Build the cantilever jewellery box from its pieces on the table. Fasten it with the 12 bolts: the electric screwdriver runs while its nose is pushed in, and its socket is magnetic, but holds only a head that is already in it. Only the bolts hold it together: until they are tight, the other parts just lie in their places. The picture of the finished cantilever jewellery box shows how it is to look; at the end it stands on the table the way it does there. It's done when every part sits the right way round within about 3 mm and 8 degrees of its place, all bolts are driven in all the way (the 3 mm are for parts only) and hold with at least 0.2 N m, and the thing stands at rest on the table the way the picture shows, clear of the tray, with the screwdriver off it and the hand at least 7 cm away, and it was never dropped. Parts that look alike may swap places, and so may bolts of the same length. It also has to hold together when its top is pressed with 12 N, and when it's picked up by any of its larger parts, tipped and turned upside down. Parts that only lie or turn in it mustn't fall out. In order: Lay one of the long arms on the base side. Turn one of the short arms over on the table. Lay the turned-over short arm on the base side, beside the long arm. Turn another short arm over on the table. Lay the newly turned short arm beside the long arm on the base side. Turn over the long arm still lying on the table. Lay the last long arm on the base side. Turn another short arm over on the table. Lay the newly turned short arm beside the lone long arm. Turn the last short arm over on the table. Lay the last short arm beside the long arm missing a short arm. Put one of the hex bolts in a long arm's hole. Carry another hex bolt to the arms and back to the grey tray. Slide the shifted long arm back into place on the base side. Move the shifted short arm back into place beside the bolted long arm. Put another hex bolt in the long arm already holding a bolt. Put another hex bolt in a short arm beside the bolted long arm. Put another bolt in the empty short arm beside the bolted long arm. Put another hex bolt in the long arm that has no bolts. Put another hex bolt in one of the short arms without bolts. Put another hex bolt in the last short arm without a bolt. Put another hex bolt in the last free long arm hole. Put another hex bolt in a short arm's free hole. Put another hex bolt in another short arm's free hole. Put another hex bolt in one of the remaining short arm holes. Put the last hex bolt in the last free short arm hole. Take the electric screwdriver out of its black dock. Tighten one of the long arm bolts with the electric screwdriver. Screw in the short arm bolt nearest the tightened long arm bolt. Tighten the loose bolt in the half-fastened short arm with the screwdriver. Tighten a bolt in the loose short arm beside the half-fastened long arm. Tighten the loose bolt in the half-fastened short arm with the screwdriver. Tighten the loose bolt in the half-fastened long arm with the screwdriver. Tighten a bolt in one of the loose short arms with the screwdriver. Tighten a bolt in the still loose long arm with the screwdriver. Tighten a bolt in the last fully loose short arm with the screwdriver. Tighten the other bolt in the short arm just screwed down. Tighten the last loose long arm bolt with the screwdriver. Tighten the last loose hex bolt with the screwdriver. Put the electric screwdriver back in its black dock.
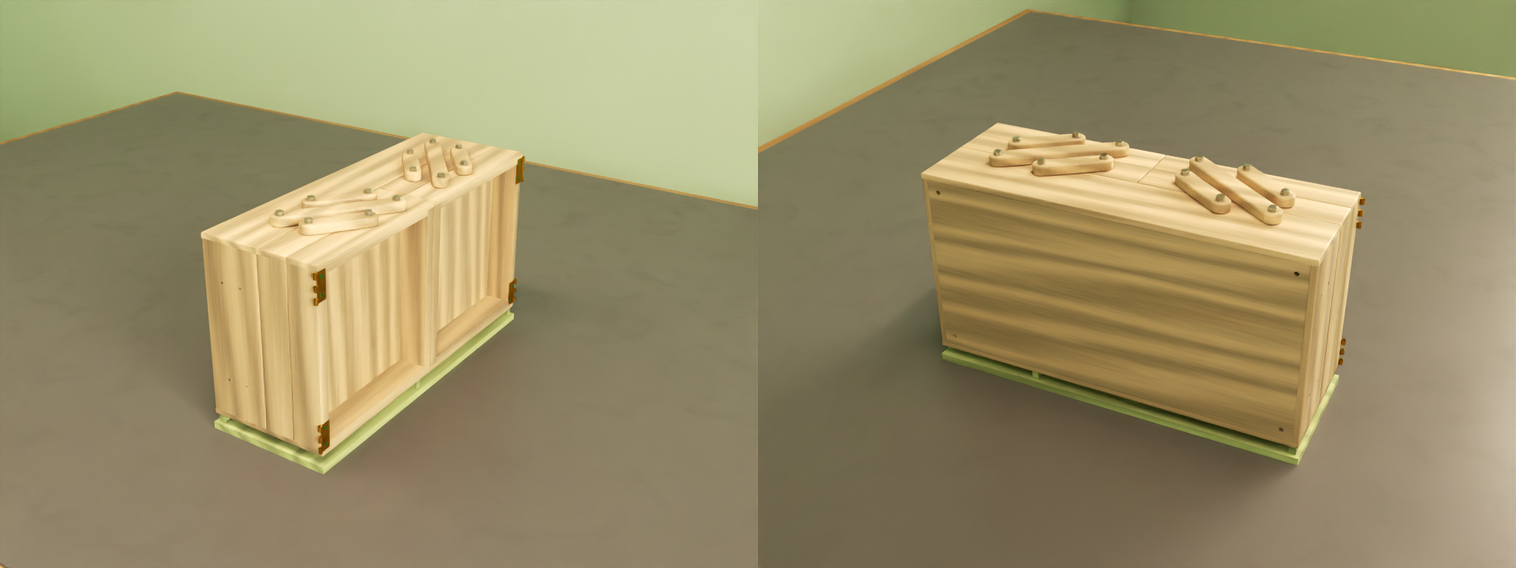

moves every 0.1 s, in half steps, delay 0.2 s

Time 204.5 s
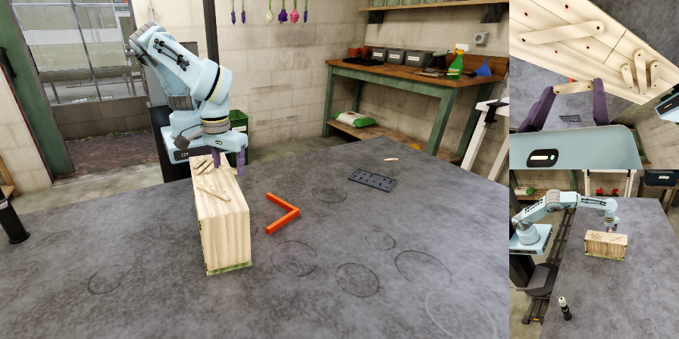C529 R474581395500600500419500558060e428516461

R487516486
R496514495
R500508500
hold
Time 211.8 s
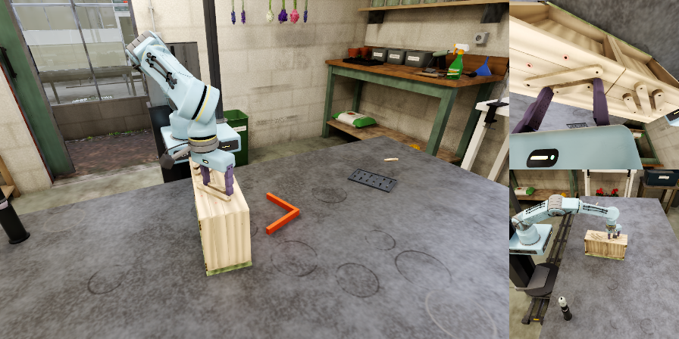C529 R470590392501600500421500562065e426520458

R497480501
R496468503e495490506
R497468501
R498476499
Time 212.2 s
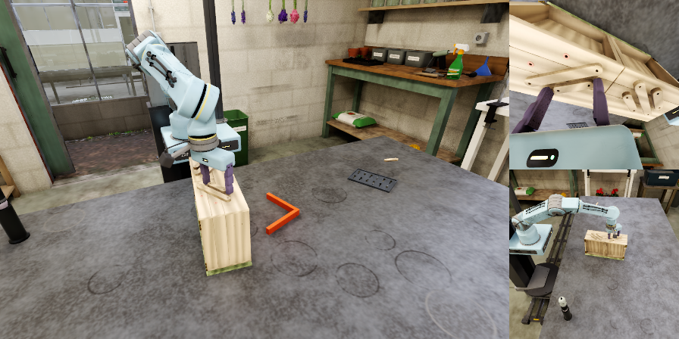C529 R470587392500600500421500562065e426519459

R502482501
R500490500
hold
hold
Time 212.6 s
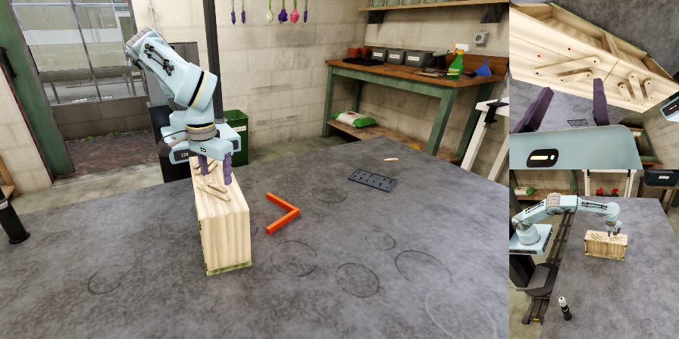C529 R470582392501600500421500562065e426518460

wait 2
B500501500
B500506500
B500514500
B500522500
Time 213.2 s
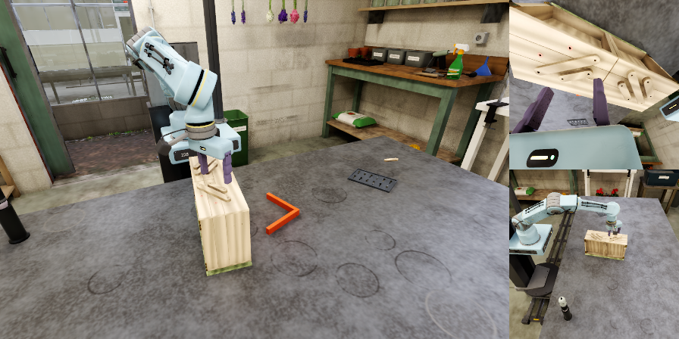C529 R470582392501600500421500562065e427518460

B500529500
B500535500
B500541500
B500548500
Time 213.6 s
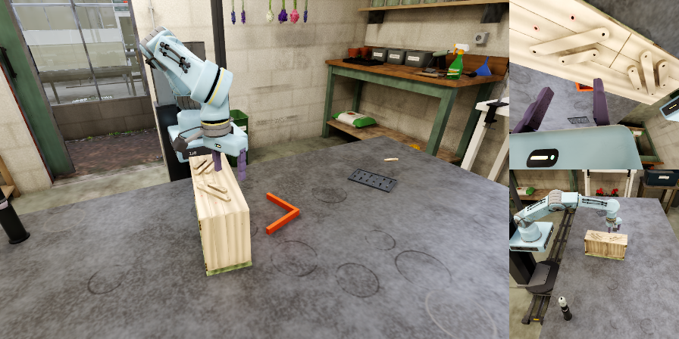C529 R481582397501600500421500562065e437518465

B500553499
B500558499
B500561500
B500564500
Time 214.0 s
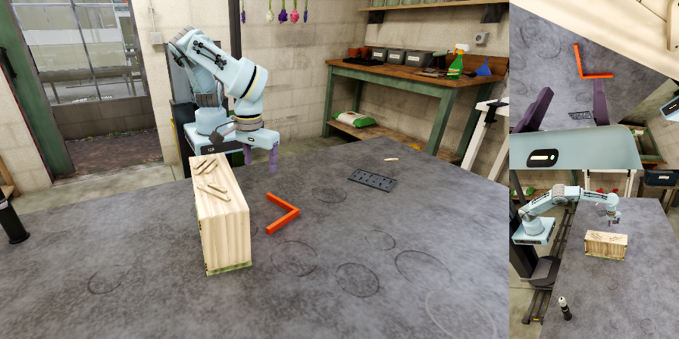C529 R501582406501600500422500562065e458518474

B501567500
B501568500
R501500498 B500570500
B500570499
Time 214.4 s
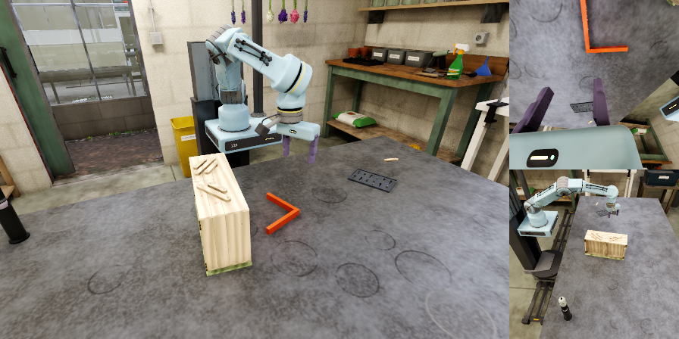C529 R528582417500600500422500562065e485518485

B500570499
B500567500
B500565500
B500561500
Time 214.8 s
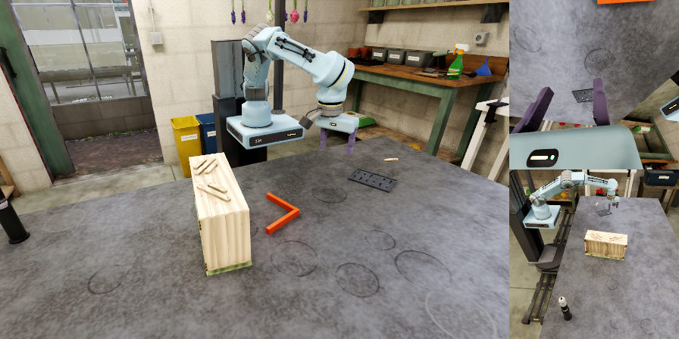C529 R559582430500600500422500562065e512518496

B500557499
B500553500
B500548500
B500541500
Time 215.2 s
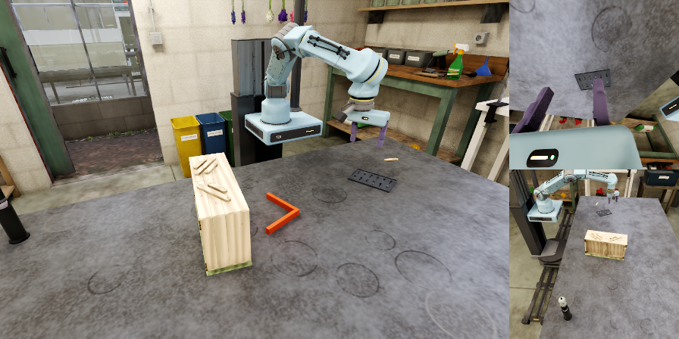C529 R579582438500600500422500562065e536518506

B500534500
B500528500
B500522500
B500514500
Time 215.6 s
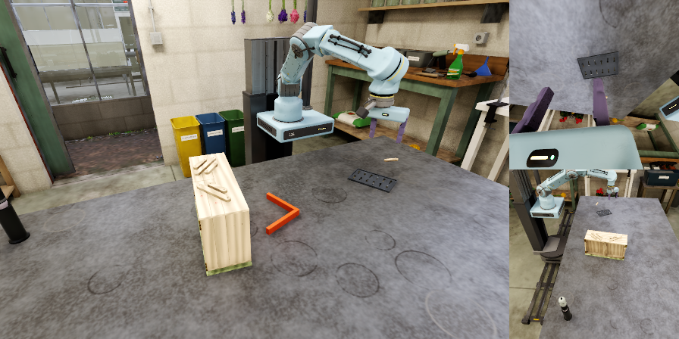C529 R594582445500600500422500562065e550518513

hold
hold
hold
hold
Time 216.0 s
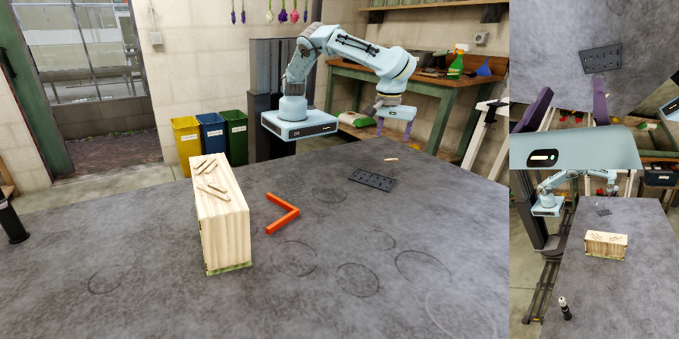C529 R596582446500600500422500562065e553518514

hold
hold
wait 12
R503502504500500500481
R511506513499504502500
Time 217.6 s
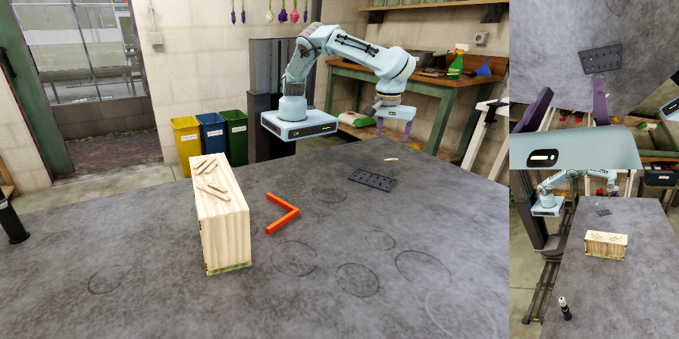C529 R596582446500600500422500562065e553518514

R522512527496510503500
R537520546493518505500
R548526560491522509500
R557528569490524511500
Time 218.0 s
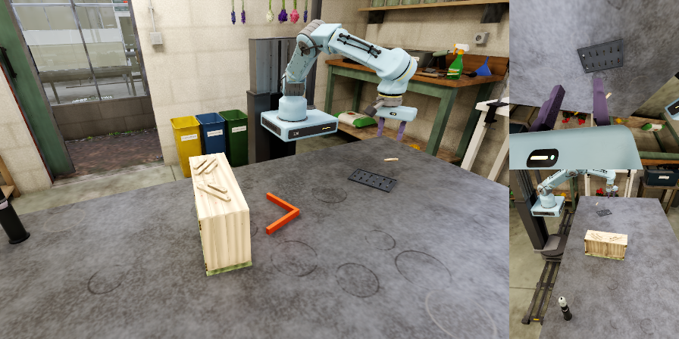C529 R602585454497600497428500570046e554514516

R556528571490526511500
R556530576492528512500
R557532577493528510500e551486519
R557534577493526510500
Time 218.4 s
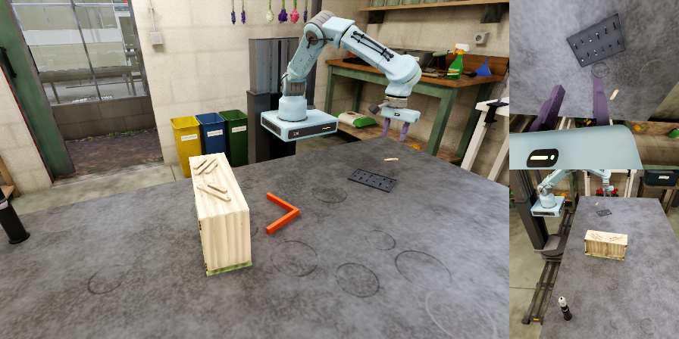C529 R615592470488599492443500582046e564508522

R557536577494526512500
R561534578494526512500
R559534578495528513500
R557534577495528513500
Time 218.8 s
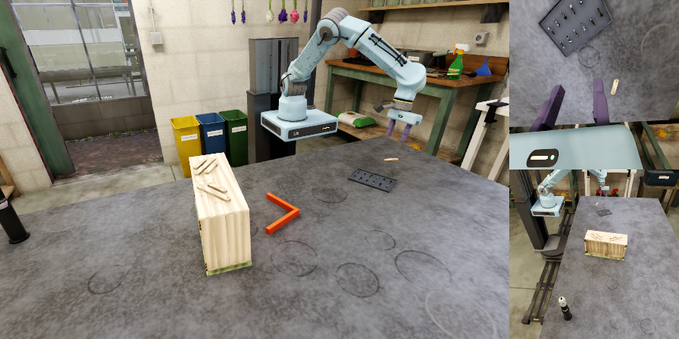C529 R627599486478597490461500592046e577507526

R559534573495526513500e570524513
R553532572496524512500
R543528565499522511500
R530524547500516509500
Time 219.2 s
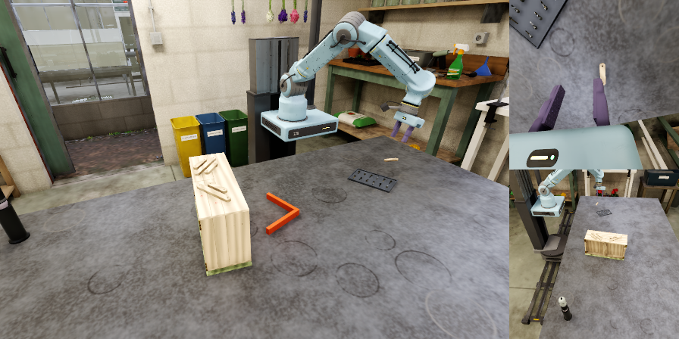C529 R638606500468594492477500597046e592511530

R519520525500508504500
R508514511
R504510506500500500500
R501506503
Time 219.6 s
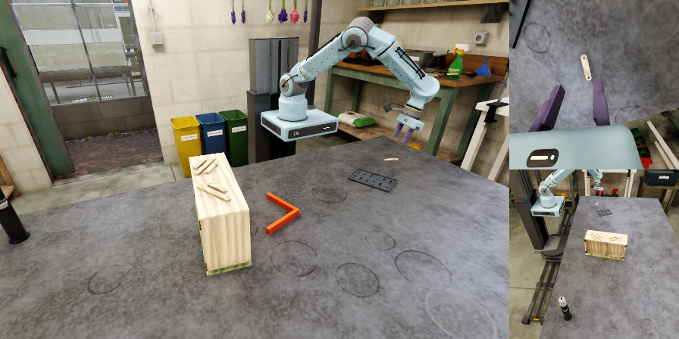C529 R642610507464593495485500599046e599515531

R500502500
hold
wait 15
R500502500499500502478
R503510499498500508500
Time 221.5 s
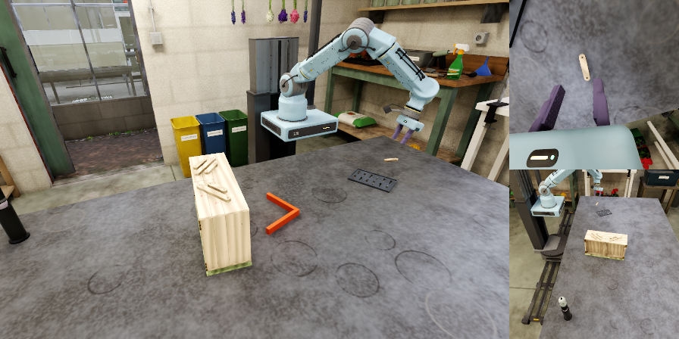C529 R643611508463593495485500599046e599515531

R506520496497500519500
R512538490494500538500
R518556487493500553500
R520562488491500556500
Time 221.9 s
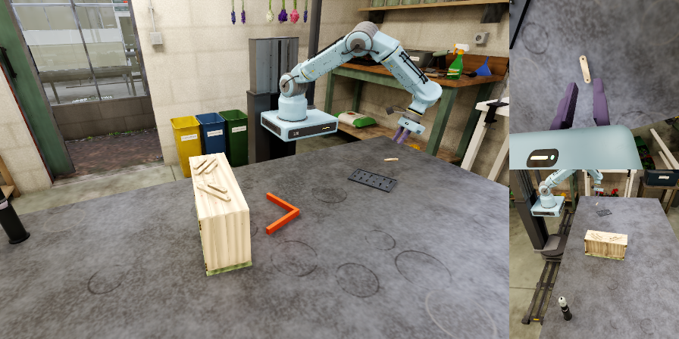C529 R644615507450586493485500599024e608522533

R514558489492500550500
R502546492493500535500
R490534493
R485518494498498504500
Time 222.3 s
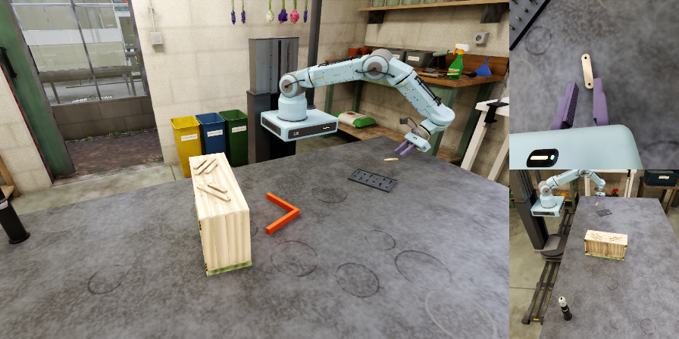C529 R646628504423562489486500599024e628546540

R490512497
hold
R498502499500500500489
hold
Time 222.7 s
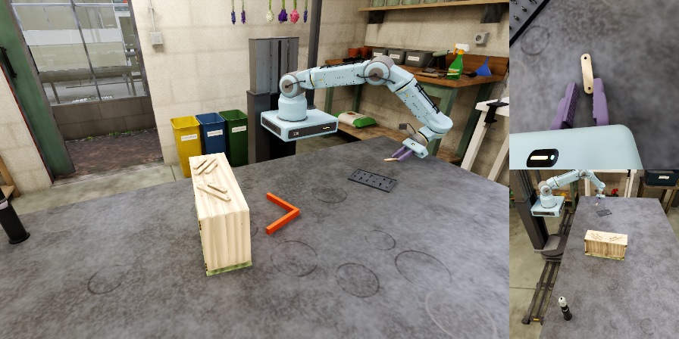C529 R644630504422562488485500599024e628548539

hold
R500500500500500500497
hold
hold
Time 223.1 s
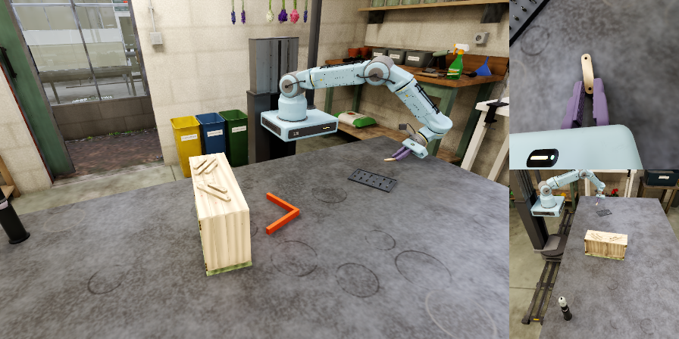C529 R644630503422562488485500599013e628548539

R500500500500500500496
R500500500500500500508
hold
hold
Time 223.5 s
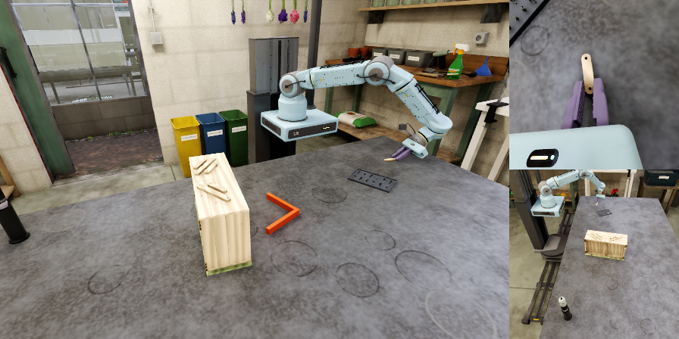C529 R644630503422562488485500599013e628548539

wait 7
R500494500502498496500
R500484500504496488500
R496478498507490474500e455438474
R491474495508482457500
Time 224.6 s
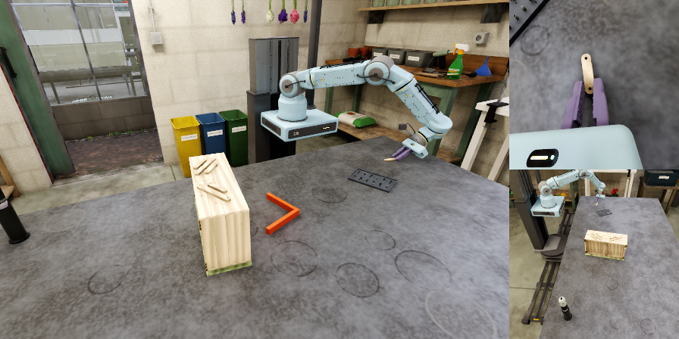C529 R644629503425565488483499599013e626545538

R489474495511476447500
R492476498515476445500
R496480500517478450500
R496482498517482457500e407458461
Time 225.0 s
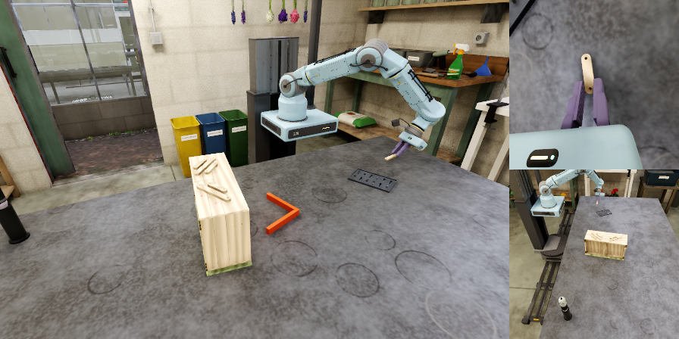C529 R643624503450585484469500595013e607526530

R496486498518482460500
R494486495522480457500
R493486496523480456500
R493490496523482460500
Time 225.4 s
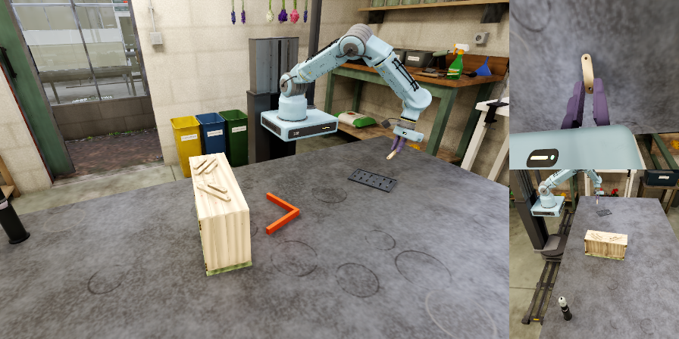C529 R642620503486599493454500589013e588518522

R495494497525480464500
R496494495530478459500
R494494495530480459500e395566446
R496496495527482465500
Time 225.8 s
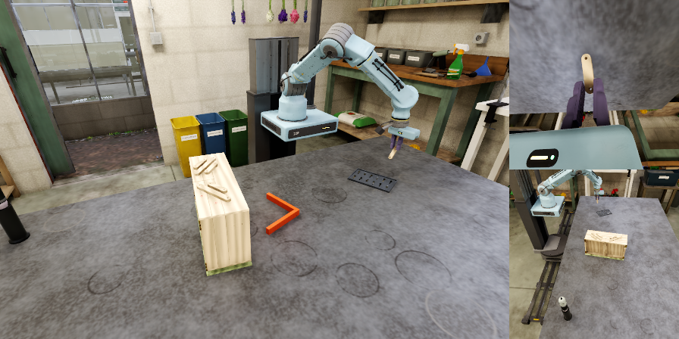C529 R641618502511599508442500582013e567523513

R496500498531480466500
R495504497538476461500
R492508494543476459500
R494508495542478463500
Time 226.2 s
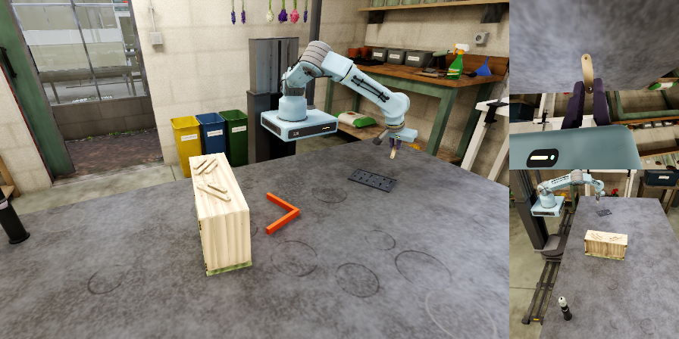C529 R640617502534588533430500572013e549541503

R495510497532482473500
R494516499519488485500
R491518495510494494500
R486516488502498501500
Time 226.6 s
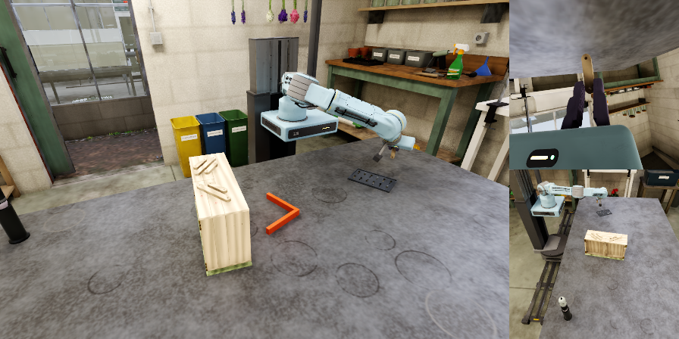C529 R639619501546567559420501561013e543561499

R483514480491500509500
R485512481478500516500
R489514486471500521500
R489514486468500524500
